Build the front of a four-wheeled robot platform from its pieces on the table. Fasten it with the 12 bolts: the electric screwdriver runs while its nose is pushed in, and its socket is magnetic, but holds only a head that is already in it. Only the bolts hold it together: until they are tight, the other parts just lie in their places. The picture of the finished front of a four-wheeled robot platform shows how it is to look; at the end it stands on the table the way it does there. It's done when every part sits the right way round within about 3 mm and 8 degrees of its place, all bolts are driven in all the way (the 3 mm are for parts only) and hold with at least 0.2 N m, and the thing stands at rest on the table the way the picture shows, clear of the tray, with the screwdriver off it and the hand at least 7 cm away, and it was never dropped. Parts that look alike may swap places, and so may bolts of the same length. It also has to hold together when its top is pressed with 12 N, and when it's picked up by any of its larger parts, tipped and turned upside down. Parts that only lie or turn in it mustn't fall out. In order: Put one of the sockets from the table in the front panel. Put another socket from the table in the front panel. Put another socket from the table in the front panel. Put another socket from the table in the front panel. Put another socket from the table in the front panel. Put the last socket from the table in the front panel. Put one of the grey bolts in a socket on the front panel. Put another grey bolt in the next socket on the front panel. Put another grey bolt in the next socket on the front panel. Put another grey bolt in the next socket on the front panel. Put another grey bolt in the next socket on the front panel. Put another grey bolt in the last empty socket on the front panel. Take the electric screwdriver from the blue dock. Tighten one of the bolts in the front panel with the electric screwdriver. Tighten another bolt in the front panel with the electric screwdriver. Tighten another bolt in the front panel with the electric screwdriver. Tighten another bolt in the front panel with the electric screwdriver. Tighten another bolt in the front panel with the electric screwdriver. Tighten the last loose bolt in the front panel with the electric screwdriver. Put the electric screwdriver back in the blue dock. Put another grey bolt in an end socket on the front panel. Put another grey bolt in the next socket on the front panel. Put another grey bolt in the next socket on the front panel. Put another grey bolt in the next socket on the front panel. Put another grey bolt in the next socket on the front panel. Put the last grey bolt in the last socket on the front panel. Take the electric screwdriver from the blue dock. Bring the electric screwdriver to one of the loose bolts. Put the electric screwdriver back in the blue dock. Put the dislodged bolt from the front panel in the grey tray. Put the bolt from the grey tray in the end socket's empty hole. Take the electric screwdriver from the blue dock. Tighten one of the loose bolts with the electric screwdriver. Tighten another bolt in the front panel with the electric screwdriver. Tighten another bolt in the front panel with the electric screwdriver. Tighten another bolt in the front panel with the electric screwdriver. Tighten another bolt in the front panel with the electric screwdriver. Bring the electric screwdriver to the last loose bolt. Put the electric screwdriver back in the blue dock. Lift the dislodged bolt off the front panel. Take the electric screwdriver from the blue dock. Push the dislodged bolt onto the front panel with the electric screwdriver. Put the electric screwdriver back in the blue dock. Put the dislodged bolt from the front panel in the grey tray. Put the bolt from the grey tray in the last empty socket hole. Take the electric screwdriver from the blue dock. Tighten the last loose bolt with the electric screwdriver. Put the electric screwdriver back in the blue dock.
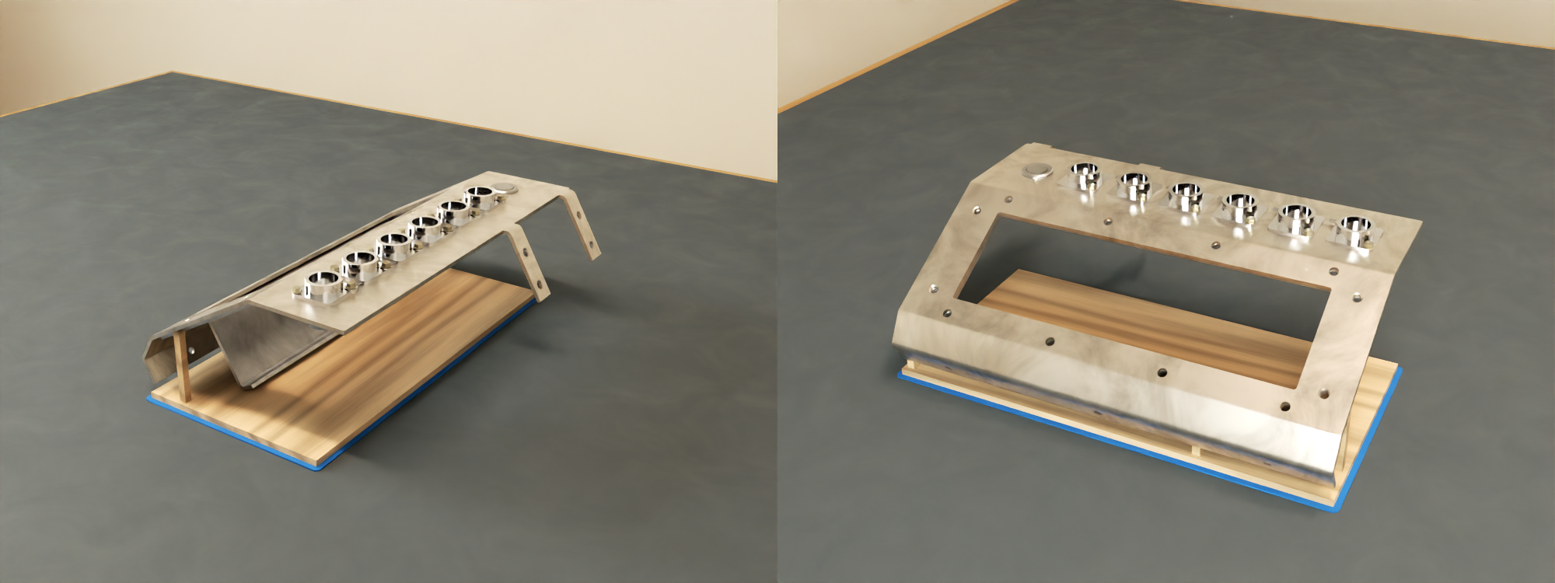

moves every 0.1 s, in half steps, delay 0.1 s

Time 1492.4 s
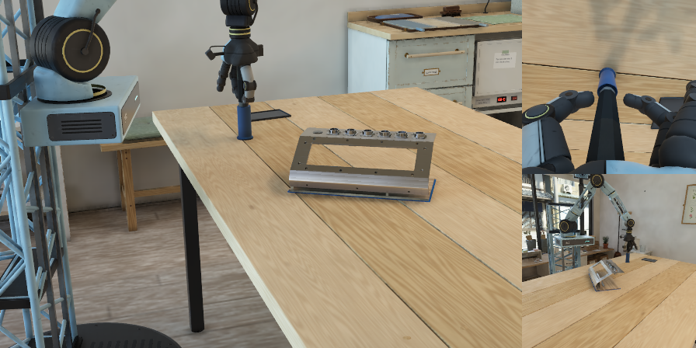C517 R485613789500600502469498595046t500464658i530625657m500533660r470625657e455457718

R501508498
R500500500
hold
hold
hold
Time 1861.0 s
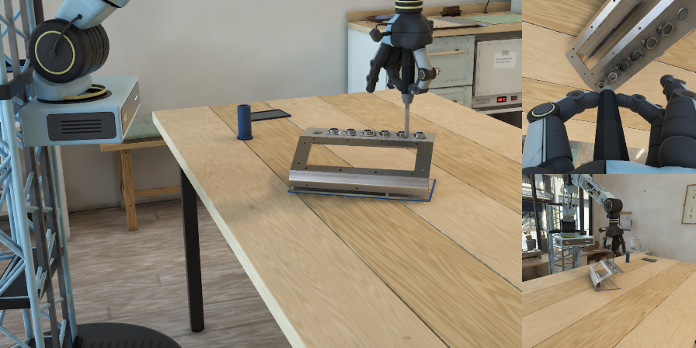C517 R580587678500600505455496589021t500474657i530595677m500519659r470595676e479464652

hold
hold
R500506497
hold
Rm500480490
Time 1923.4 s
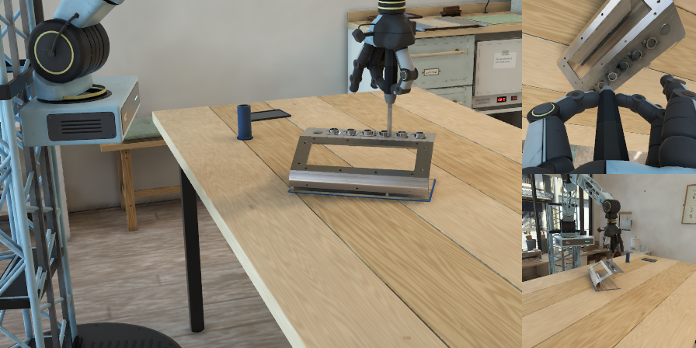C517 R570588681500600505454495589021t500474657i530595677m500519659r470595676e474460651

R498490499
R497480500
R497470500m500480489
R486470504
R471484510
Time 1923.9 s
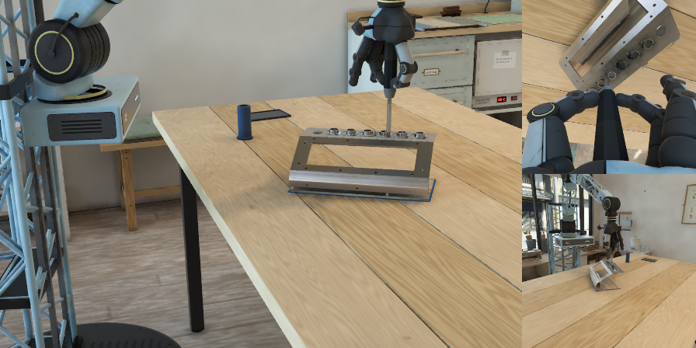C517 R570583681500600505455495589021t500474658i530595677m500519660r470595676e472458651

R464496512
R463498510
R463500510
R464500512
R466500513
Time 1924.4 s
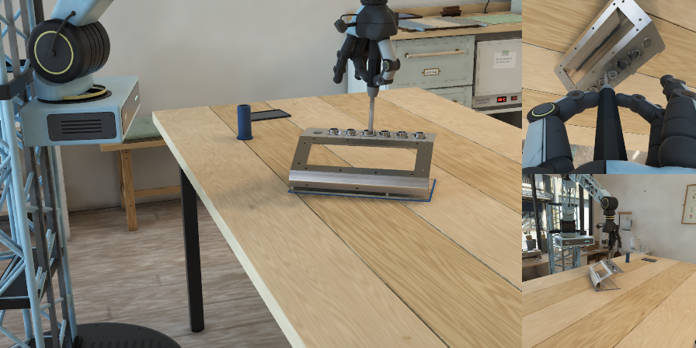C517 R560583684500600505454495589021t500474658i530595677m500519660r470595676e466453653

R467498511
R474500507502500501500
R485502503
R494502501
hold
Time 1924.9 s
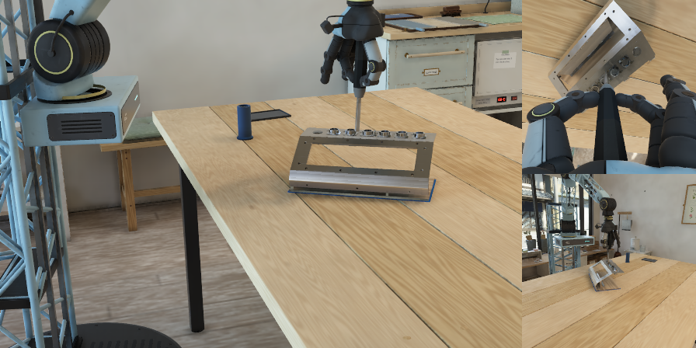C517 R554583686499600506455495589021t500474658i530595677m500519660r470595676e461450653

hold
hold
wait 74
R500496500500500497500
R499492502501500496500
R497488500502500494500
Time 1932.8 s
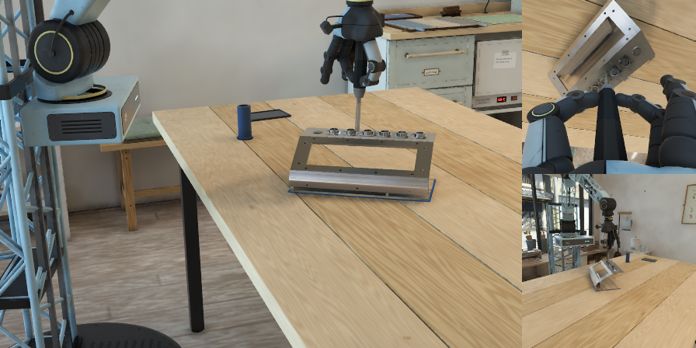C517 R554583686500600506454495589021t500474658i530595677m500519660r470595676e461450654

R498488499504500493500
R501494498504500493500
R500500500
hold
hold
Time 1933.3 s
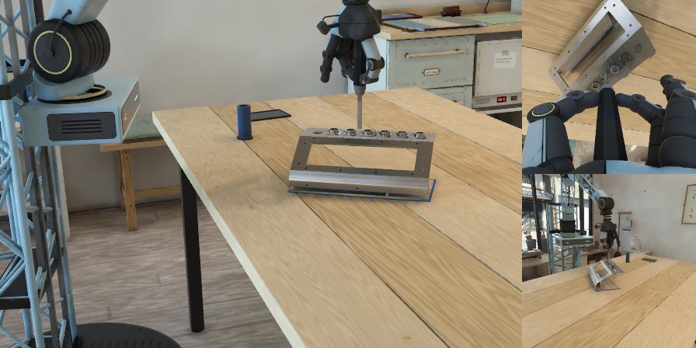C517 R554582686505600508454495589021t500474658i530595677m500519660r470595676e458448653

hold
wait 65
R496498499
R492500501
R489500501
R489500501
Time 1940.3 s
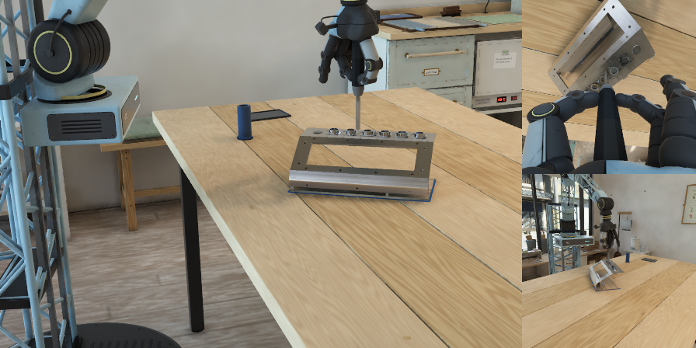C517 R552582686505600508454495589021t500474658i530595677m500519660r470595676e457448653

R490500499
R496502499502500501500
R498504499
R500506500
R500504500
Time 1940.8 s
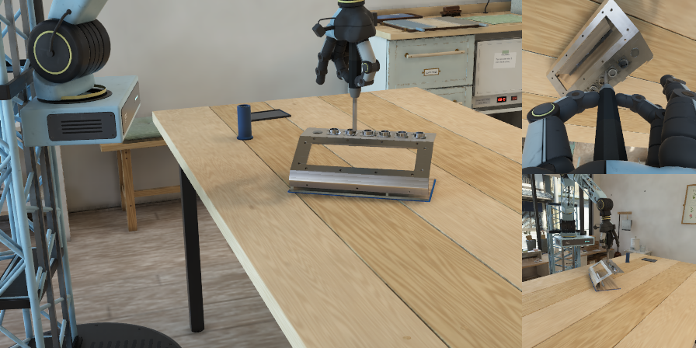C517 R551583686504600509454494589021t500474658i530595677m500519660r470595676e457447653

hold
R498500499
R498500499
R500500500
hold
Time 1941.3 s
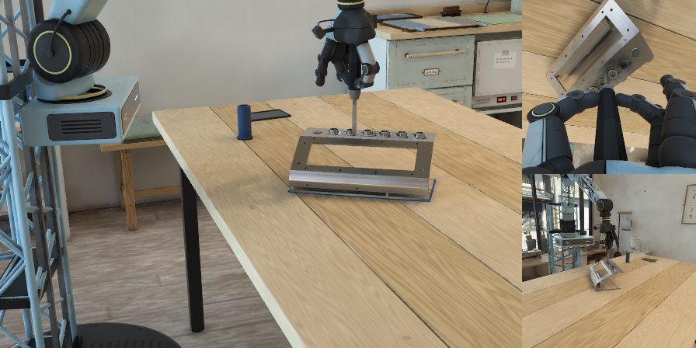C517 R551584686504600509454494589021t500474658i530595677m500519660r470595676e457448652

hold
hold
hold
hold
hold
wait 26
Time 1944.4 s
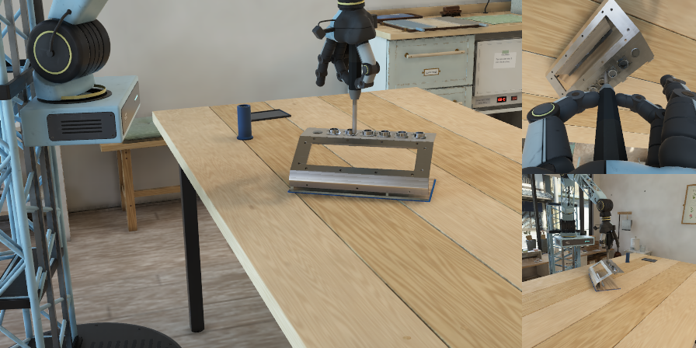C517 R551584686504600509454494589021t500474658i530595677m500519660r470595676e457448652

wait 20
Rm500479488
hold
hold
hold
hold
hold
hold
hold
hold
hold
R498500499
R497500495504500498500
R496500489509500495500
R494500485514500493500
R493502484515500492500
R490504484516500493500
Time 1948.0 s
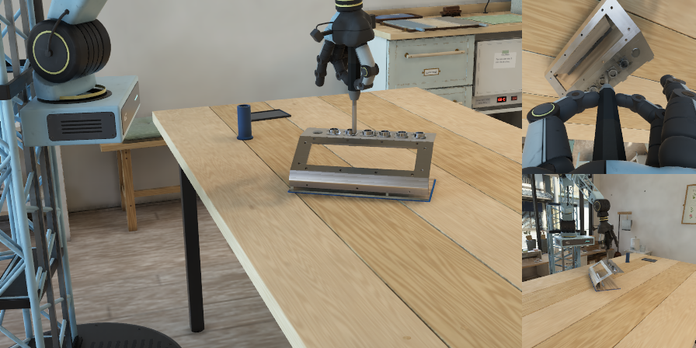C517 R550584684507599514454490588021t500474658i530595677m500519660r470595676e455447649

R491504482516500493500
R491506482516500493500
R493504484516500493500m500480489
R493504486514500493500
R496504489511500493500
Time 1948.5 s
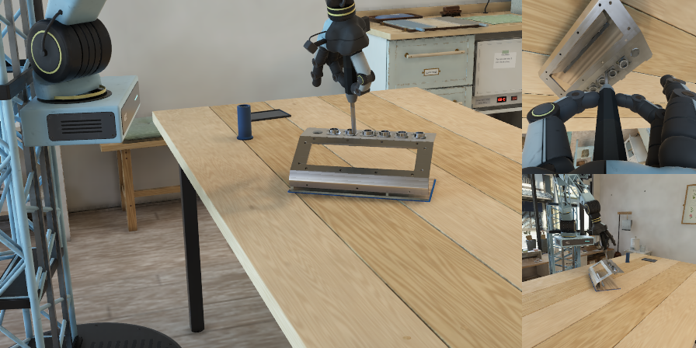C517 R548585680514595529453481586021t500474658i530595677m500519660r470595676e450447638

R495504491509500495500
R495506491511500496500
R496506489511500496500
R495506491511500496500e494508469
R494506492509500495500
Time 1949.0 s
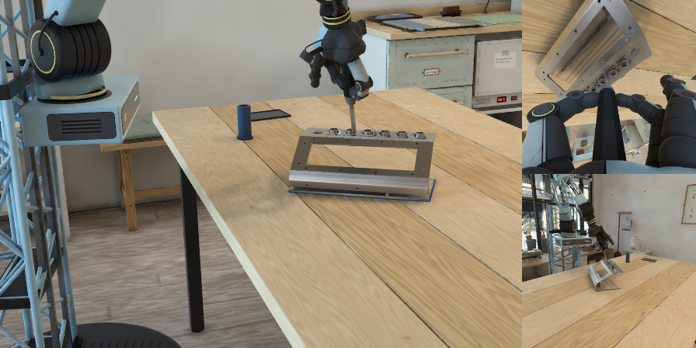C517 R547586677519591538452475584021t500474658i530595677m500519660r470595676e448449629

R495506493509500495500
R495506493509500495500
R494506492511500496500
R494506492511500496500
R496506492509500495500
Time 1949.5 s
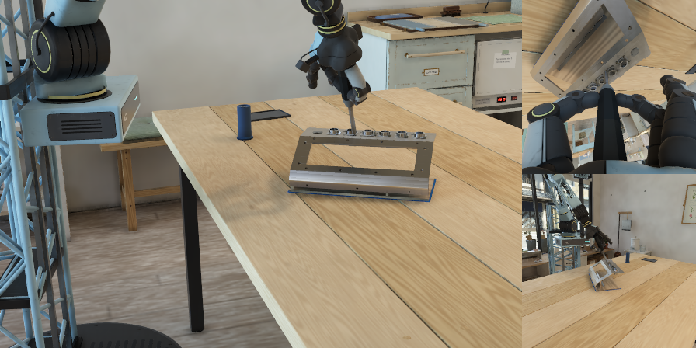C517 R545587676522586546451469582021t500474658i530595677m500518660r470595676e446451620

R496506492509500495500
R496504492509500495500
R498504493
hold
R502498507497500503500
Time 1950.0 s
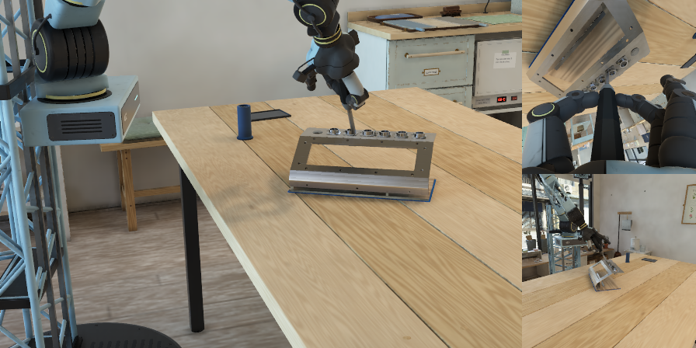C517 R545588673526581552450465579021t500474658i530595677m500518660r470595676e444456610

R505496509493500505500
R510494513488500505500
R510492516485500506500
R510492519484500507500
R509492518482500509500
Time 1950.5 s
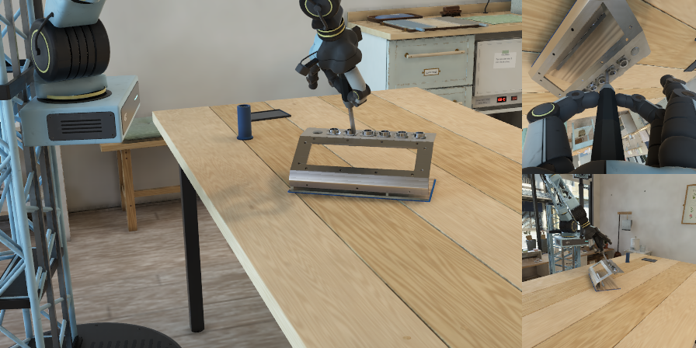C517 R546587676523586546451469581021t500474658i530595677m500518660r470595676e446452619

R509492521481500510500
R511492525478500510500
R511494525478500510500
R511496525478500510500
R510496522479500509500
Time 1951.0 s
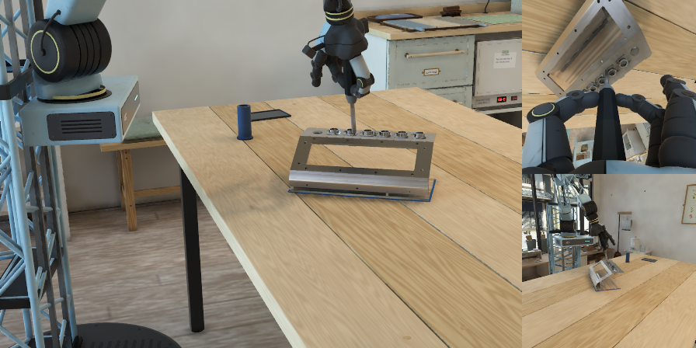C517 R548585680515594531453479586021t500474658i530595677m500518660r470595676e450447638

R510496522479500509500
R509496521481500507500
R510496519484500507500
R508496515486500507500
R508498512488500505500
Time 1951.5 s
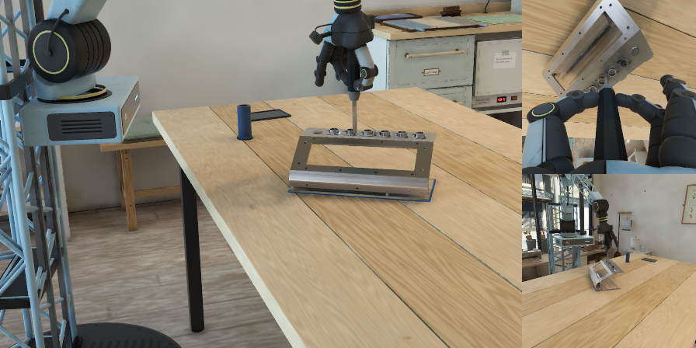C517 R551585685508599515454490588021t500474658i530595677m500519660r470595676e455447650

R504498508492500504500
R500500503
hold
hold
hold
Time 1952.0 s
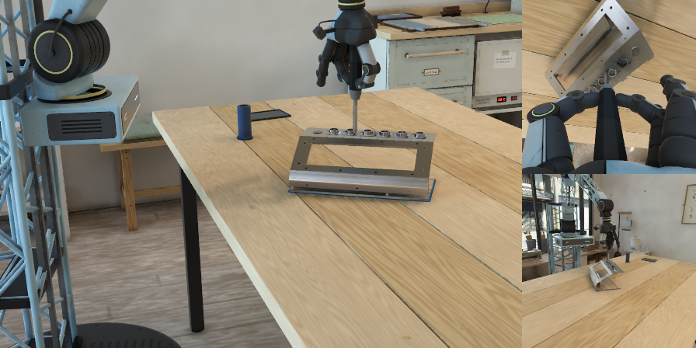C517 R551585687505600509454494589021t500474658i530595677m500519660r470595676e458448654

R500500500
hold
hold
hold
hold
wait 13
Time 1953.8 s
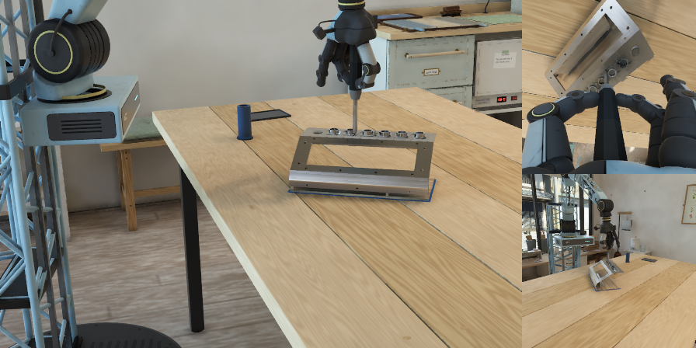C517 R551585687505600509454494589021t500474658i530595677m500519660r470595676e458448654

hold
hold
hold
hold
hold
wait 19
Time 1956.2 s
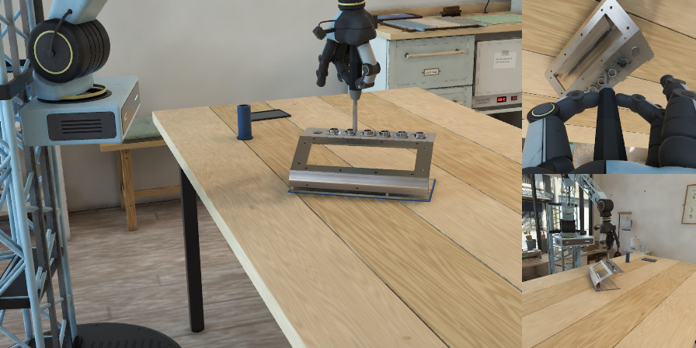C517 R551585687505600509454494589021t500474658i530595677m500519660r470595676e458448654

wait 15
R500502500
R500504500
R500506500
R500508500
hold
R498506499
hold
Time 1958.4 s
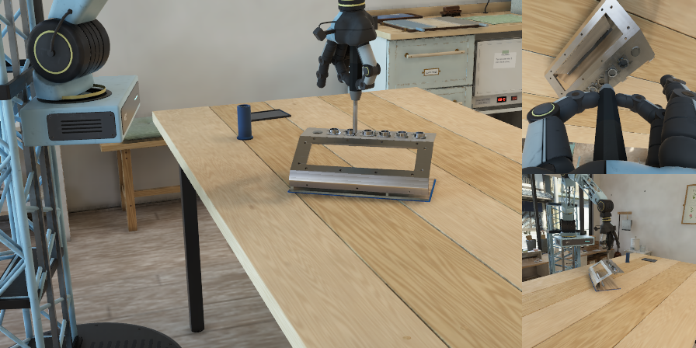C517 R552585687505600509454494589021t500474657i530595677m500519660r470595676e458448654

R500506500
hold
hold
hold
hold
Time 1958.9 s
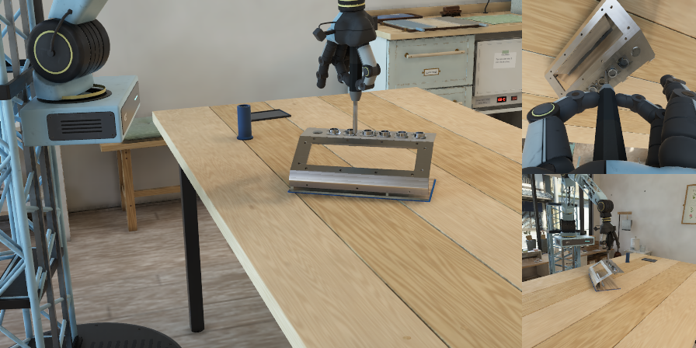C517 R551585687505600509454494589021t500474657i530595677m500519659r470595676e458448654

R500506500
hold
hold
hold
hold
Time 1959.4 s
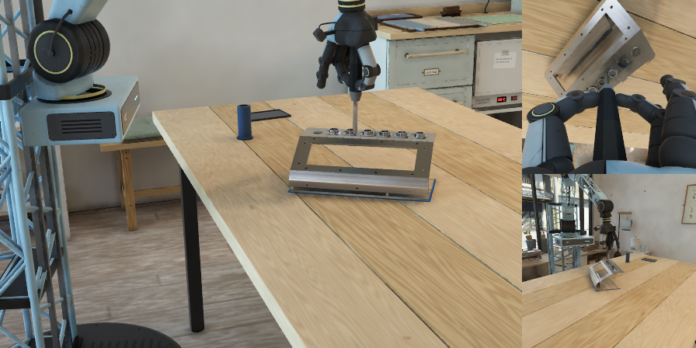C517 R552586687505600509454494589021t500474657i530595677m500519659r470595676e458448654

hold
R500506500
hold
hold
R499506502
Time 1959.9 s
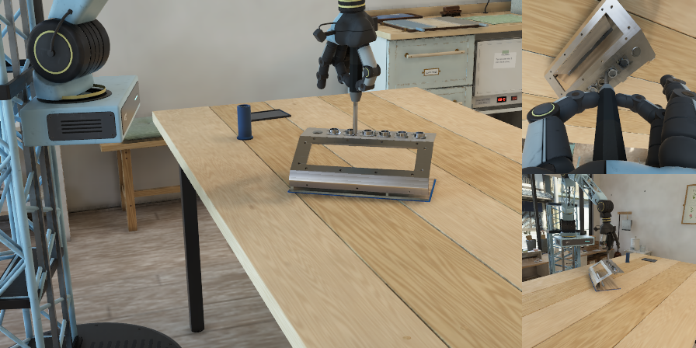C517 R552586687505600509454494589021t500474657i530595677m500519659r470595676e459448654

hold
hold
hold
hold
hold
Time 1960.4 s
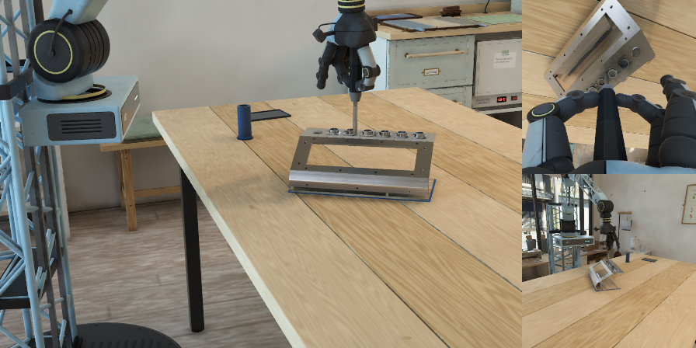C517 R551586687505600509454495589021t500474657i530595677m500519659r470595676e459448654

R500506500
hold
hold
hold
hold
